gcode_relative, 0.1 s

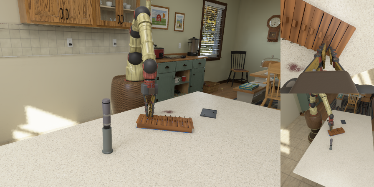R 525 -299 51, 1 0 -100, -43 -90 -1, 10. Base. Camera 1307 -1064 474, -72 64 -27, 66 75 2

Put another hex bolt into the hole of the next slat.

G91 G1 X-0.4 Y-0.6 Z-0.9 A0.1 B0.1 C0.2 S10.3
